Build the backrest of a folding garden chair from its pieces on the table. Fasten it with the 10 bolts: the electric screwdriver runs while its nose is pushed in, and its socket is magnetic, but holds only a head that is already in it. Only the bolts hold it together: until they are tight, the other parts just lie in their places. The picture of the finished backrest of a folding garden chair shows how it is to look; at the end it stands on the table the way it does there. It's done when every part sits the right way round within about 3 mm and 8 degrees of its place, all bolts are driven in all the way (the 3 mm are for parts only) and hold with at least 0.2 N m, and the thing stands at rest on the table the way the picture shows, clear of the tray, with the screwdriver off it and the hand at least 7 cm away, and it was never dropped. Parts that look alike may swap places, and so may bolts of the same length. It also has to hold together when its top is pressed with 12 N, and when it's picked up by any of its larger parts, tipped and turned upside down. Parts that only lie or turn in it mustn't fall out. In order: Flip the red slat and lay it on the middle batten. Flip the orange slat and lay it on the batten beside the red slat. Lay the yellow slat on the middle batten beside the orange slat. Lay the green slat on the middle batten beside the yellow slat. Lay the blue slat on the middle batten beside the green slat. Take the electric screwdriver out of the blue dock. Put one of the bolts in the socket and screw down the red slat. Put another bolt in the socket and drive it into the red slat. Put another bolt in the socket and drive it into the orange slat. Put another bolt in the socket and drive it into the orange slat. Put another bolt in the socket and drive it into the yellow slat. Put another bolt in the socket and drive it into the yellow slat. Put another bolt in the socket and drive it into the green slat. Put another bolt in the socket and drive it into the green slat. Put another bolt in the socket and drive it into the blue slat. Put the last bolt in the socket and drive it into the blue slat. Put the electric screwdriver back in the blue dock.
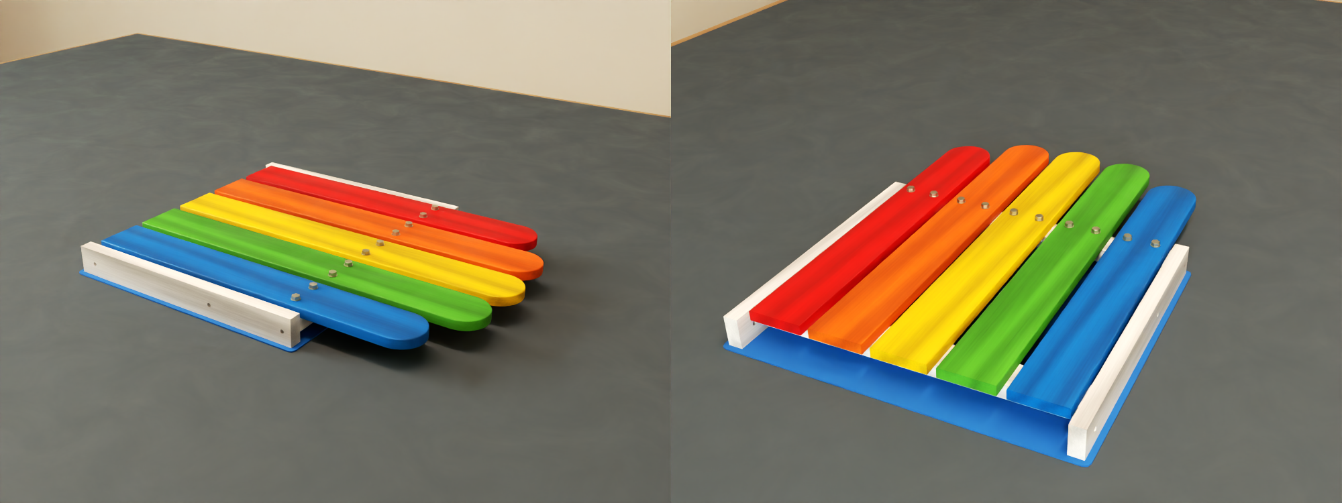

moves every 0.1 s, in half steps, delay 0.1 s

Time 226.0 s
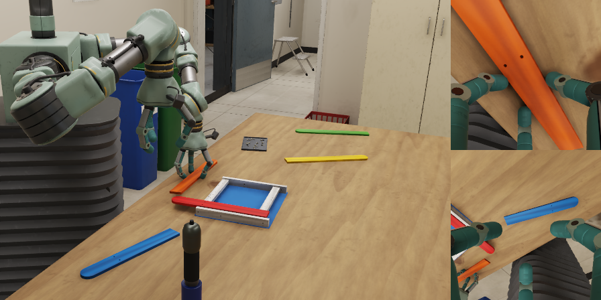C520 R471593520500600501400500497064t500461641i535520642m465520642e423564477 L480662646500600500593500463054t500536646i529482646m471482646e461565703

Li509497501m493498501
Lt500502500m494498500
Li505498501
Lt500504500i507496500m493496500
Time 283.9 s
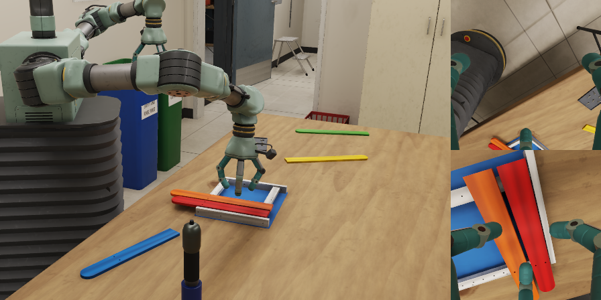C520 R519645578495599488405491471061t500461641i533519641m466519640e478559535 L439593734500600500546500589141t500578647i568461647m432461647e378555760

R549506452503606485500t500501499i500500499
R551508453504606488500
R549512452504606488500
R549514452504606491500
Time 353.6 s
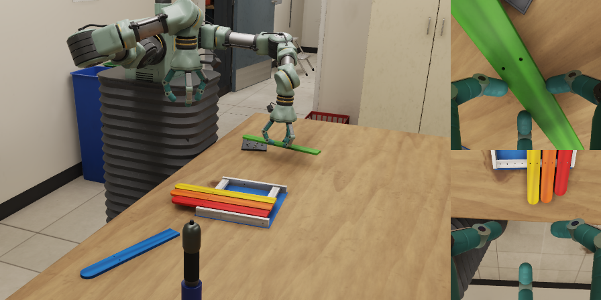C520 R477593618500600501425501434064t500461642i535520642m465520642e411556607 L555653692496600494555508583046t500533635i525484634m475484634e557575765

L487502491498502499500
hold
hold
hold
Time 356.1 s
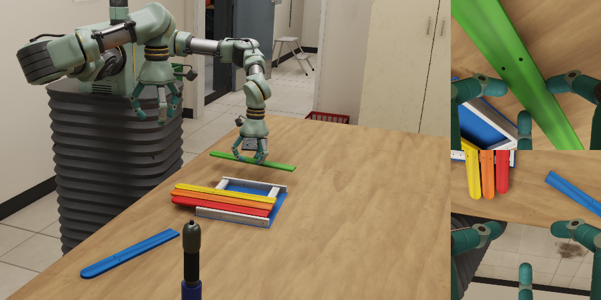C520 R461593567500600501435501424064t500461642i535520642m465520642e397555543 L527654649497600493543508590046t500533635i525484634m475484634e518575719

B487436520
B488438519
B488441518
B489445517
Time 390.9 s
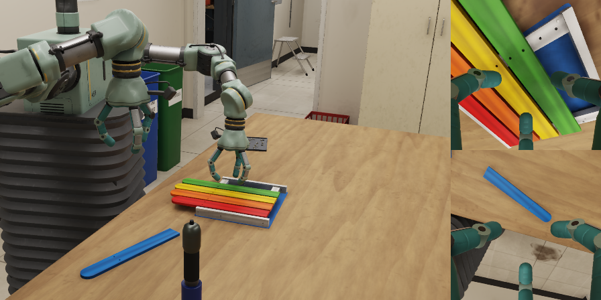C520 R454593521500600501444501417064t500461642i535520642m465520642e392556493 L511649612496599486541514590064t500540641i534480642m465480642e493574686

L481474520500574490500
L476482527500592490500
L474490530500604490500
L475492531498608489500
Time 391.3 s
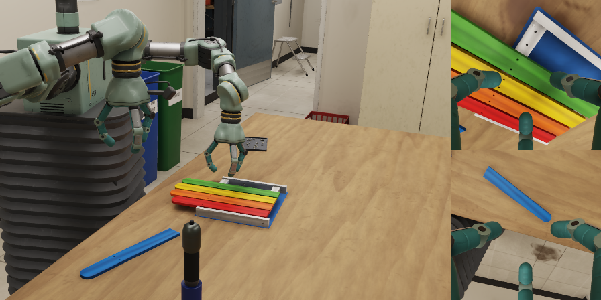C520 R453593521500600501444501417064t500461642i535520642m465520642e392556493 L507646616496599488581510557063t500539641i535480641m466480641e493569689

L476492530498610489500i499500500
L475494531498610489500
L474494530498610489500
L472496532500610490500
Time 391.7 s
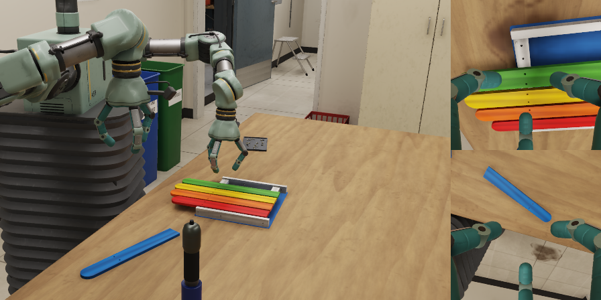C520 R454593521500600501444501417064t500461642i535520642m465520642e393556493 L503645621495599490600504493063t500539641i534480641m466480641e493565693

L474496530499610492500t500499499i500501499m500500499
L474498530499610492500
L474500530497610493500
L475500531497612493500
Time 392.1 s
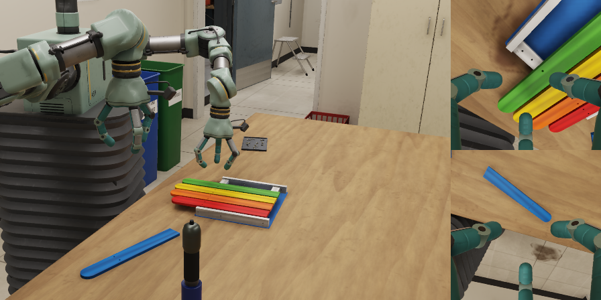C520 R453593521500600501444501417064t500461642i535520642m465520642e392556493 L498645626495600493573499432062t500538641i534481641m466480640e492561696

L475502531497612493500m501501500
L474502530498610496500
L474504530498610496500i499500500
L472504529498610496500
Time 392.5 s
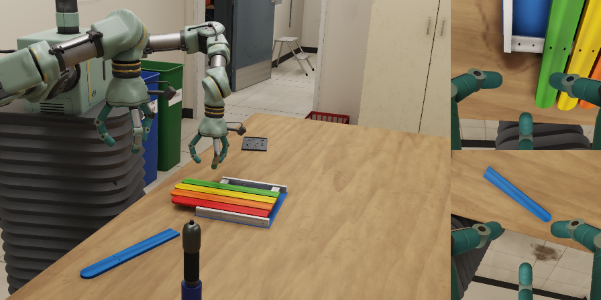C520 R453593521500600501444501417064t500461642i535520642m465520642e392556493 L494646632494600495513496401061t500538640i534481641m467481640e492558698

L472506532498610496500
L471506531497610498500
L472506532497610498500t500500499i500500499m500500499
L474508530497612500500
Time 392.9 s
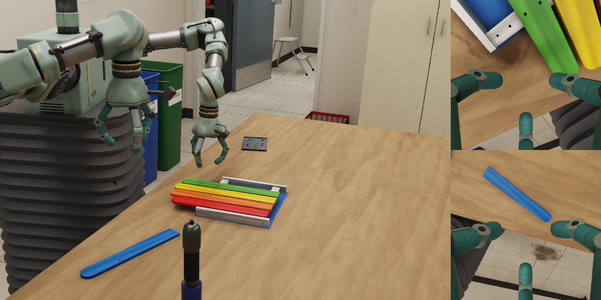C520 R453593521500600501444501417064t500461642i535520642m465520642e392556493 L489648637494600498447495415060t500538640i533481640m467481640e491556700

L474508530497612500500e497482500
L475508531497610500500
L475508531497610500500
L475510531496610502500
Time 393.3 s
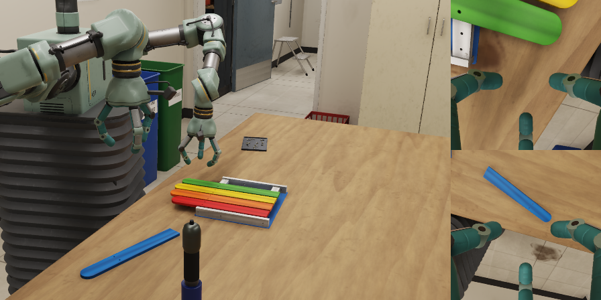C520 R454593521500600501444501417064t500461642i535520642m465520642e393555493 L485650642493600501405494468060t500538639i533481640m467481639e490553701

L474510530496606502500
L476508527496596502500
L481506523498578503500
L486504517499558502500
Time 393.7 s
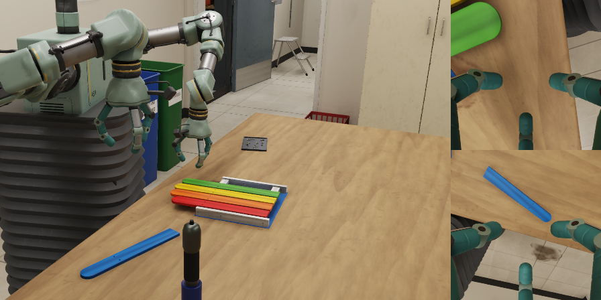C520 R453593521500600501444501417064t500461642i535520642m465520642e393555493 L481652647493600503404492528060t500538639i533481640m467481639e490551702

L490504510499538502500
L494502505500520500500
L497500505500508500500
L498498503
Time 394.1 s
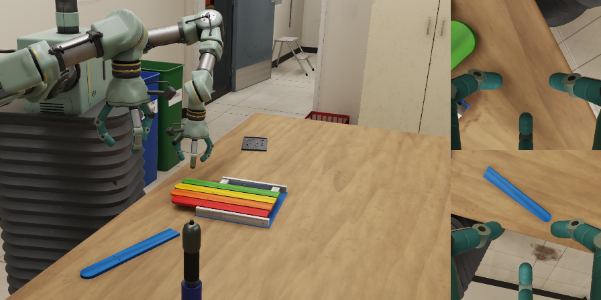C520 R453593521500600501444501417064t500461642i535520642m465520642e393555493 L480652648493600504411492544060t500538639i533481640m467481639e490550701

hold
hold
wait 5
B500496499
B500489496
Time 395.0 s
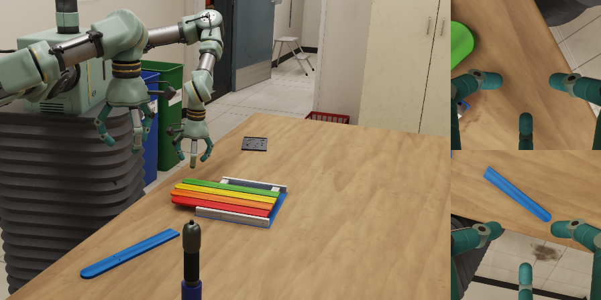C520 R453593521500600501444501417064t500461642i535520642m465520642e392555492 L480652648493600504411492544060t500538639i533481640m467481639e490550701

B500480493
B499472489
B499464487
B499456484
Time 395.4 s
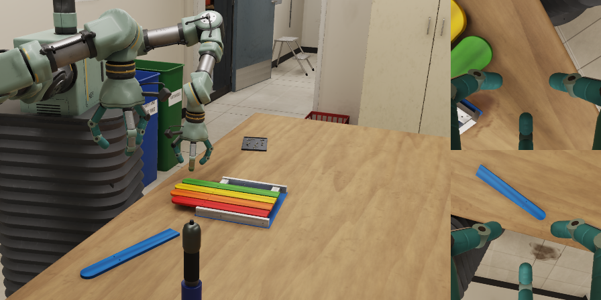C520 R450593511500600500442500418064t500461642i535520642m465520642e387556481 L479652638493600504412492546060t500538639i533481640m467481639e490550687

B498450482
B498445479
B498441478
B498437477
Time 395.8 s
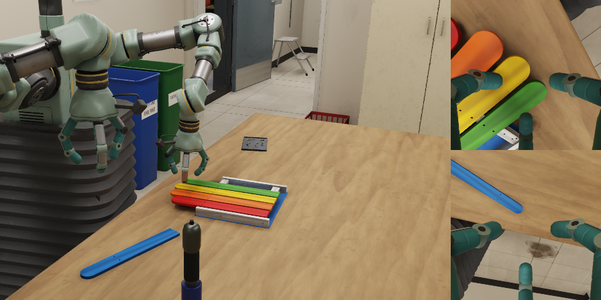C520 R439593486500600501438501422064t500461642i535520642m465520642e374556460 L476652611493600505414492551060t500538639i533481640m467481639e489550659

B497435476
B497434476
B498434476
B498436476
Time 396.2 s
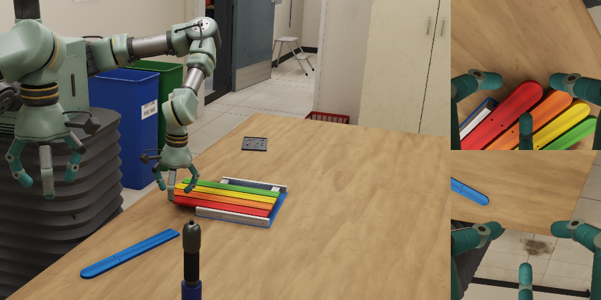C520 R424593456500600501433501426064t500461642i535520642m465520642e357556434 L469652578494600505418492556060t500538639i533481640m467481639e486550625

B498439477
L499498504 B498443479
B498447481
B498453483
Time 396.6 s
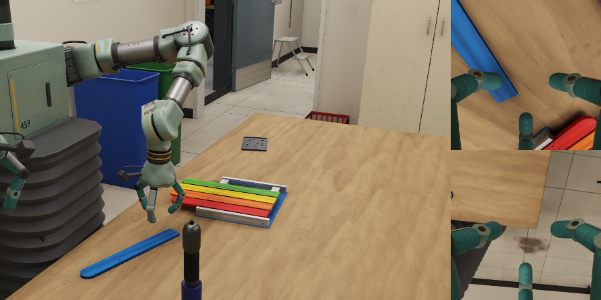C520 R408593429500600501428501430064t500461642i535520642m465520642e341555412 L461652548494600506422492562060t500538639i533481640m467481639e481550595

B499460485
B499468488
B499477491
B500486495
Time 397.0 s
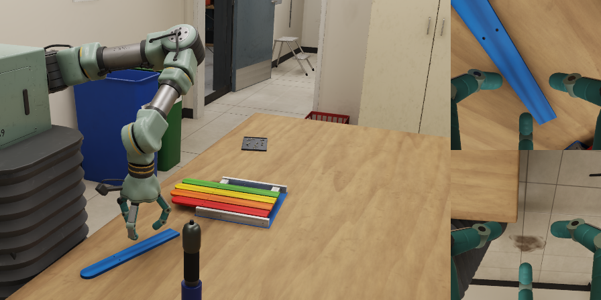C520 R397594413500600501425501433064t500461642i535520642m465520642e331555400 L454652530494600506424492565060t500538639i533481640m467481639e477550578

B500494498
hold
hold
hold
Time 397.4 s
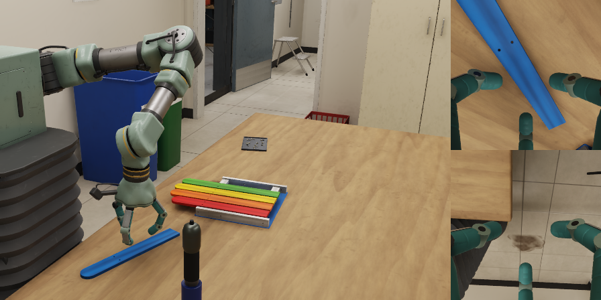C520 R396593411500600501425500434064t500461642i535520642m465520642e329555399 L454652528494600506425492565060t500538639i533481640m467481639e476550576

hold
hold
hold
hold
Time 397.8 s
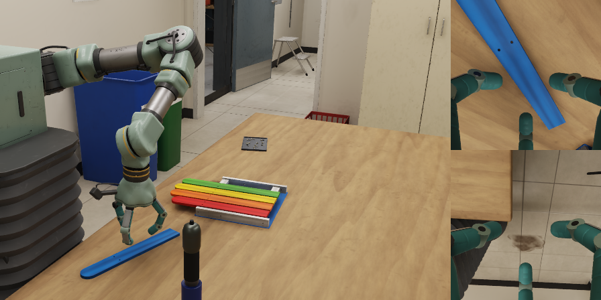C520 R395593411500600501425501434064t500461642i535520642m465520642e329556399 L453652527494600506425492565060t500538639i533481640m467481639e476550576

hold
hold
hold
hold
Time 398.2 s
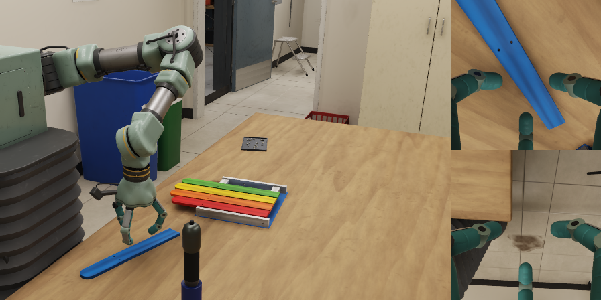C520 R395593411500600501425501434064t500461642i535520642m465520642e329555399 L454652527494600506425492565060t500538639i533481640m467481639e476550576

hold
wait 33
L500506500
L501516498
L502532497
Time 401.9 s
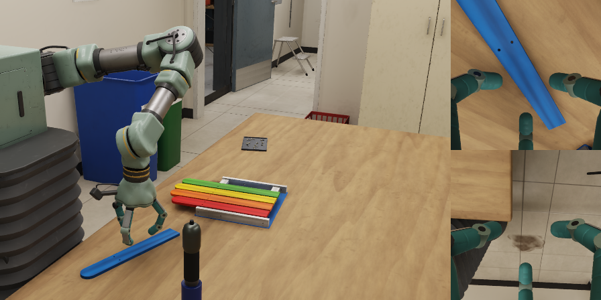C520 R395593411500600501425501434064t500461642i535520642m465520642e329555399 L454654527494600506425492565060t500538639i533481640m467481639e477551576

L503540495
L503540495500502500500
L502534497e505540493
L500524500
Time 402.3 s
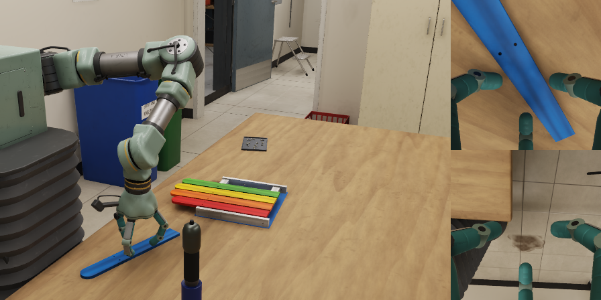C520 R395593411500600501425501434064t500461642i535520642m465520642e329556399 L455661526494600506425492566060t500538639i533481640m467481639e477557573

L499516502e506534509
L499506502
Lt500499499i499501499m501500499
L499504502
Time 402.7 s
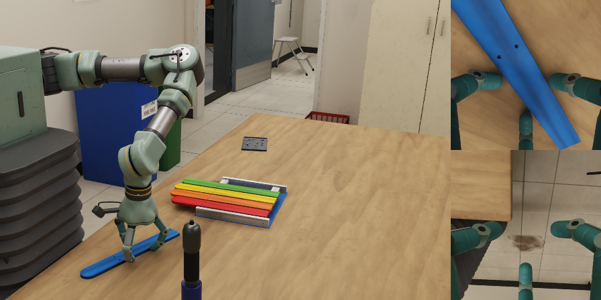C520 R395593411500600501425501434064t500461642i535520642m465520642e329555399 L454663526494600506425492566060t500538639i533481639m467481639e478561574

L499506502t500498498i497501497m502501497
L499508502t500498500i498501500m502501500
L498508503t500497500i496502499m504503499
L499508504t500497499i496502499m505503499
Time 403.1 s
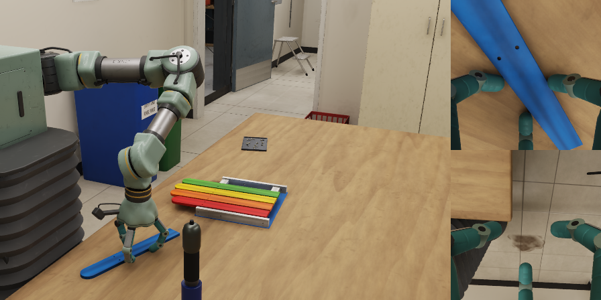C520 R395593411500600501425501434064t500461642i535520642m465520642e329555399 L455664525495600506425492566055t500535638i531483637m469483638e478562574

Lt500497499i496502499
Lt500497499i496502499m503502499
Lt500497498i497501499m502501499
hold
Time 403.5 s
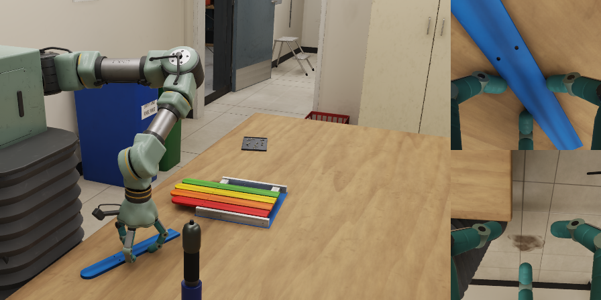C520 R395593411500600501425501434064t500461642i535520642m465520642e329555399 L455664526495600506425492566049t500534637i527484636m473484636e478562574

L498504503i498501499m502501499
Lt500497498i498502498m502502498
hold
Lt500496498m502502498
hold
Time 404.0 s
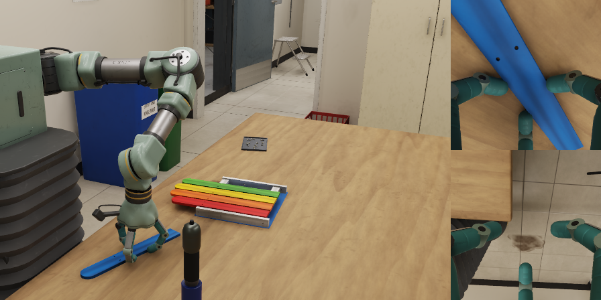C520 R395593411500600501425501434064t500461642i535520642m465520642e329555399 L455665526494600506425492566047t500534635i526484634m474484634e478563574

L498496503
L498484503
L498468503
L499452502t500495497i496503497m504503497
L499446502t500494496
